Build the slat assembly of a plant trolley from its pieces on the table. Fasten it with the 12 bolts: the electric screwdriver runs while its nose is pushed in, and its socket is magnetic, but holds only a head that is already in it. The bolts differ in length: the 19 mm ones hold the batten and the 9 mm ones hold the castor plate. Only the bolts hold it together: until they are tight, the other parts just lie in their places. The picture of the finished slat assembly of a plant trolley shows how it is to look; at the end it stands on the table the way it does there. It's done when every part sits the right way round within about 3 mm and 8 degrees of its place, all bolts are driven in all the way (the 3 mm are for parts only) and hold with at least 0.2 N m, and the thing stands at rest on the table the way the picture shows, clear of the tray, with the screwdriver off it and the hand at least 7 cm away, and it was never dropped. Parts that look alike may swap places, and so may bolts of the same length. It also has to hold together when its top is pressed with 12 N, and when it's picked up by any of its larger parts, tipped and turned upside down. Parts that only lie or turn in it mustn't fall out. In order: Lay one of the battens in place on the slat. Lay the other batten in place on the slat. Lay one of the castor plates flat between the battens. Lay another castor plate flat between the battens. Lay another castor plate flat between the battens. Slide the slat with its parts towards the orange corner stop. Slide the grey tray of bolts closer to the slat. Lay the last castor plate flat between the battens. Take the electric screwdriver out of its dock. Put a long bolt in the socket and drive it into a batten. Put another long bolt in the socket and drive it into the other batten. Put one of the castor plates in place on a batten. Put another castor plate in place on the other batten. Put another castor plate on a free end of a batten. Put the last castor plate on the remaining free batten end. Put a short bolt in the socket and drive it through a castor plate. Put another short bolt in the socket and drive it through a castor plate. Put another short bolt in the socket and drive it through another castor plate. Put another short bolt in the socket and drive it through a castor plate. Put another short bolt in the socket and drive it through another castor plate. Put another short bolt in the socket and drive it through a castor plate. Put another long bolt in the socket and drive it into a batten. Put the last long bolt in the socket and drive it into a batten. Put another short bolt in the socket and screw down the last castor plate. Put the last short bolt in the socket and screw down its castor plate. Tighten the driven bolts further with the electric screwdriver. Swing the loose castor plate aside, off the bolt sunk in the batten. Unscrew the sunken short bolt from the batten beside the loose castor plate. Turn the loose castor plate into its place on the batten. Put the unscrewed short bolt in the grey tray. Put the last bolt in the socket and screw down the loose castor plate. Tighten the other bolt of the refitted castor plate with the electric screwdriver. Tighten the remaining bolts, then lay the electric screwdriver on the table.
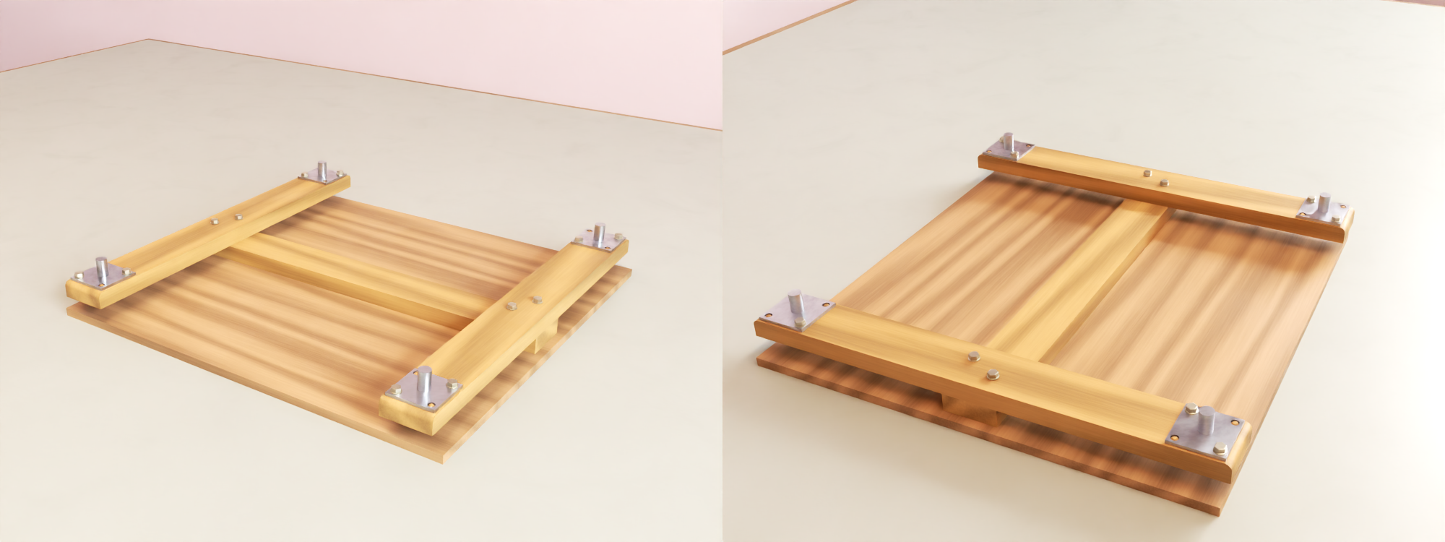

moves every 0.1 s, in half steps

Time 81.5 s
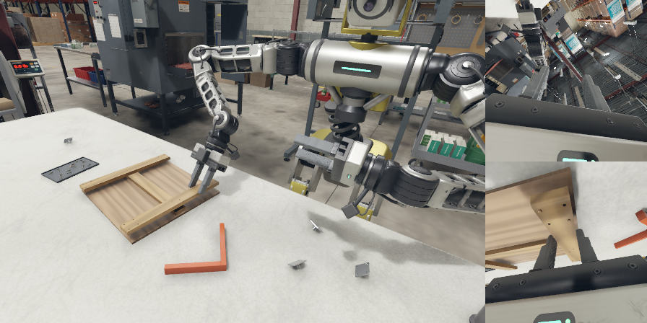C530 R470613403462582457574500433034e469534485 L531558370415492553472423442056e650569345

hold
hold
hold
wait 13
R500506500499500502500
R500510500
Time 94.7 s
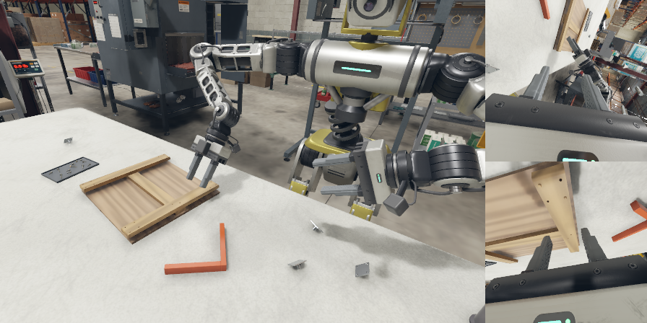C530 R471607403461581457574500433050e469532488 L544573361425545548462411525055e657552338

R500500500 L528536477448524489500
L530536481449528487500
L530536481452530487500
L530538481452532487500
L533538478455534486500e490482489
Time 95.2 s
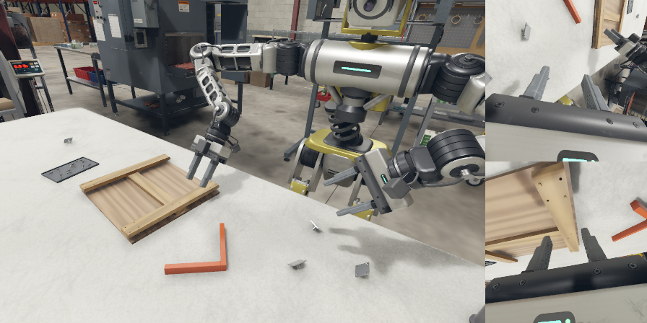C530 R471607403461581457574500433050e469532488 L552583355442573537467438571055e656547336

Re499496494 L534538476456536484500
L534540476459538482500
L533542478460540480500
L533542478463540480500
L531540477466542479500
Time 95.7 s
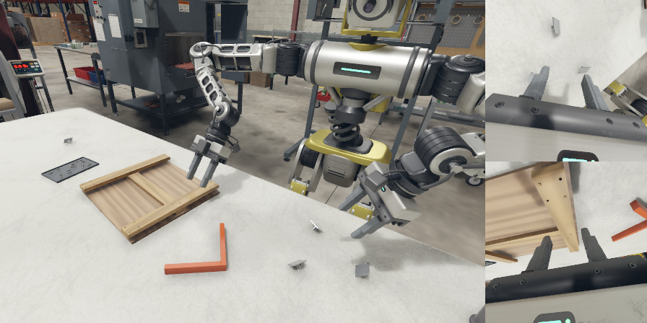C530 R471607403461581457575500433050e469531488 L561594349466591522491473596055e652545334

L534540476468544476500
L534538476471544475500
L533538478474542474500
L529540480477540476500
L524540484482534480500
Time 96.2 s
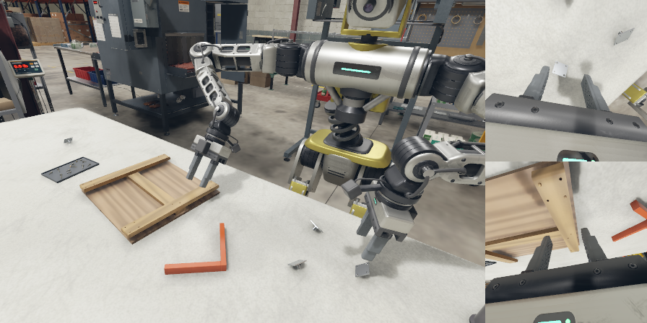C530 R471607403461581457574500433050e469531488 L569605343492600505527497596055e645545332

L516538489488524485500
L510532495494512491500
L506524499498504496500
L500514500
L499504502500500500500
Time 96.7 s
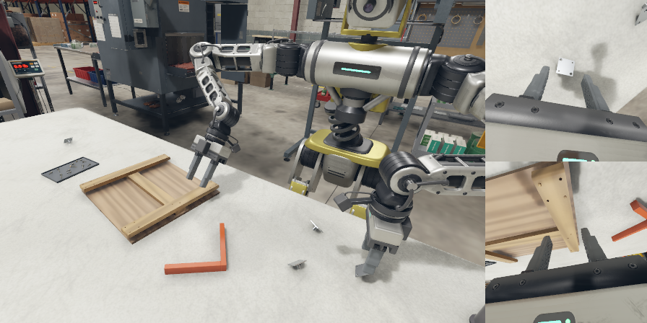C530 R471607403461581457574500433050e469531488 L572612341500600500538500592055e642547332

L500500500
hold
hold
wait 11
L500502500
L500508500
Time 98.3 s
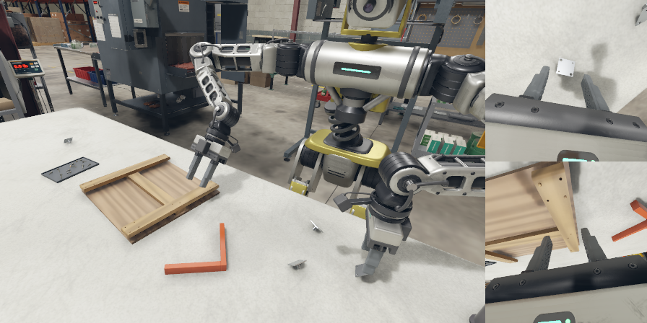C530 R471607403461581457574500433050e469531488 L572612341500600500538500592055e642547332

L500518500
L500526500500502500500e497504501
L501532498
L499534497
L500530500
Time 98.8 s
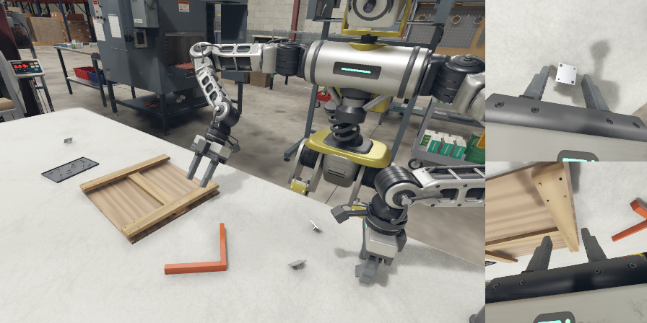C530 R471607403461581457574500433050e469531488 L572620341500600500539500592055e642549333

L499522502500502500500
L500512500
hold
hold
L500500500500500500460
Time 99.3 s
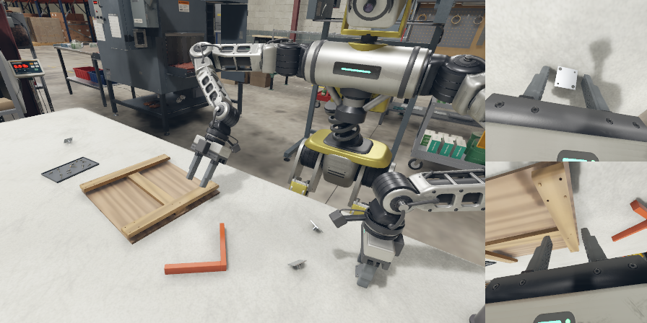C530 R471607403461581457574500433050e469531488 L572622341500600500540500592054e641550333

L500500500500500500460
L500500500500500500460
hold
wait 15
R501498498501500498503 L500498500
R501490491499498497500 L500492500
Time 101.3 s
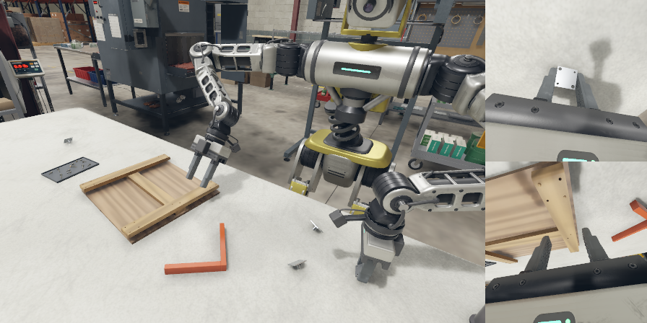C530 R471606403462582457574500433053e469531488 L572622341500600500540500592031e641550333

R502480482495496497489 L500480500
R502466471491492492500 L500464500
R503454457487488487481 L497450501502498501500
R505442442483486485500 L486442500505492503500
R508436434482484484493 L468442499509482508500
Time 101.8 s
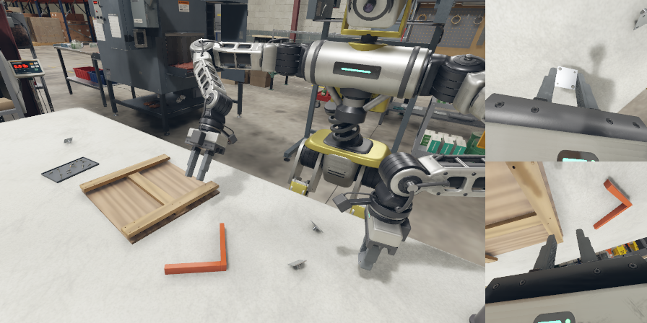C530 R472595392474580445580485441027e469528489 L570610341498600502536498593031e642547332

R511430436480482483500 L445450494518472513500
R518428445478482482500 L425458491524462517500
R531428461479482480500 L411464488529454518500
R542430477479482480500 L404466488533452518500e453504499
R555434491479480480500 L403464489536452518500
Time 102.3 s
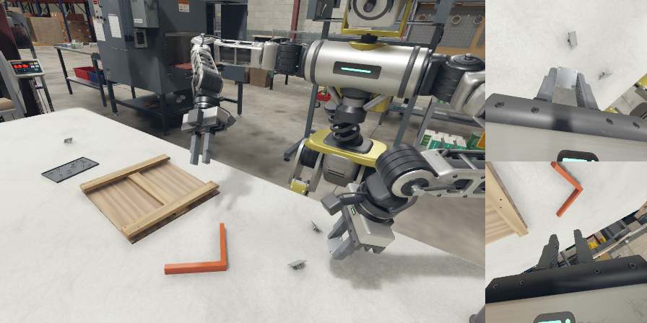C530 R478578381495571430583464458027e470525490 L551601339481596521504480598031e633547332

R560438502478480479503 L404460488537452516500
R559444508481482481500 L407462487540454511500
R550452507483486485494 L408462485543456510500
R535466505487488490500 L409464488544458508500
R521480504493492493500 L413464493546458505500
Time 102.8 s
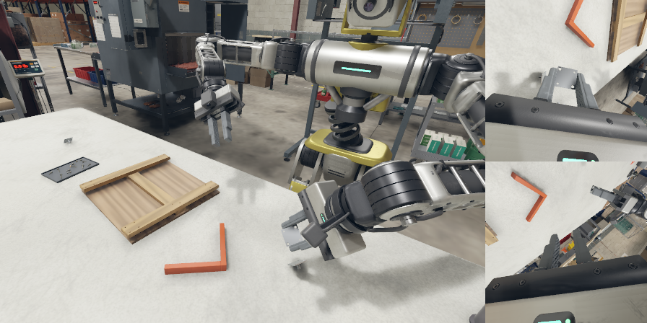C530 R492564382517558420582446478024e472525497 L523589336457579545468440573031e617549334

R509490501 L422466508549460504500
L435470526550464503500
L449474544551466501500
L457474558555470499500e495526511
L462472566556472497500
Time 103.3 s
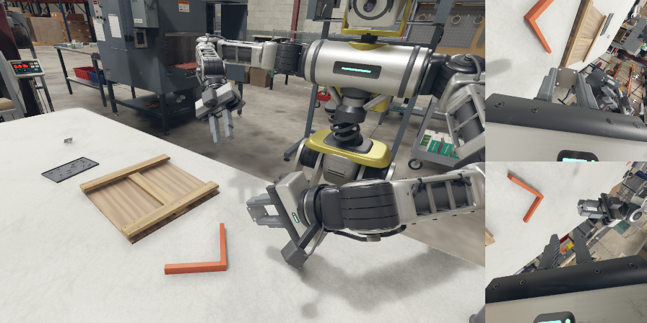C530 R492563382518557420581446479024e473525498 L508581346441553561451416524031e608554338

L462474566557476495500
L463474564559478496500
L464476562560482495500
L464474562561486493500
L465474561559488492500
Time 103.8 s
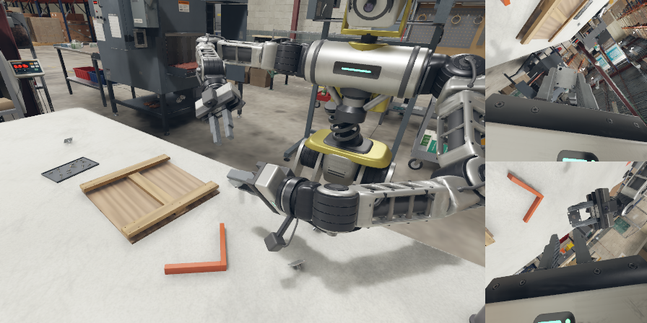C530 R492563382518557420581446479024e473525498 L499575361432524569446420475031e606564344

L470478557554492493500
L477482549548494494500
L483486534535496496500
L489490521520498498500
L495494511507500500500
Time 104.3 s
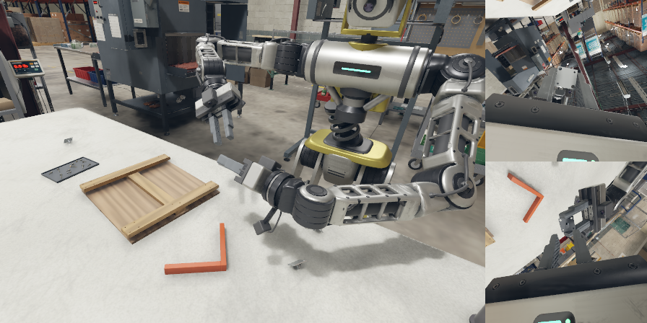C530 R492563382518557420581446479024e473525498 L494570373429501571444439444031e603571351

L499500502503500499500
L501502498
hold
hold
L500500500
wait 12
R501500498
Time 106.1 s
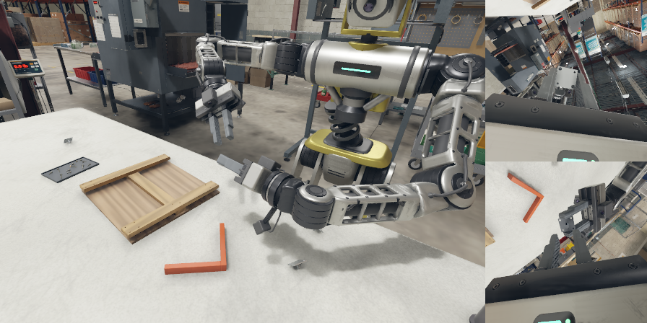C530 R492563382518557420581446479024e473525498 L494571373429500571444439444031e602572351

R503504492
R504508486
R506516478
R509520470499500497500
R507520469
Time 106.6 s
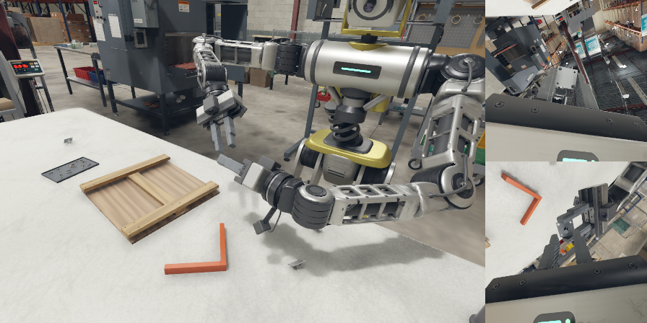C530 R494566377518557420581445479024e471525492 L494571373429500571444439444031e602572351

R505518473
R506518478
R507516481
R502510485e495494481
R499506490
